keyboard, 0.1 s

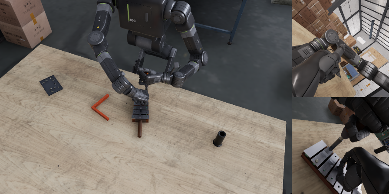R -17 1036 808, 0 100 0, 98 0 22, 0, tips 18 40 105, 20 51 107, 7 44 64, -10 42 57, -22 41 52. L -33 863 911, -78 -9 62, 61 11 79, 0, tips 66 -94 79, 22 -36 69, 5 -32 64, -11 -30 63, -30 -50 75. Base. Camera 1083, 1 77 64, 100 -1 0

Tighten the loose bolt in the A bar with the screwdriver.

L> f1
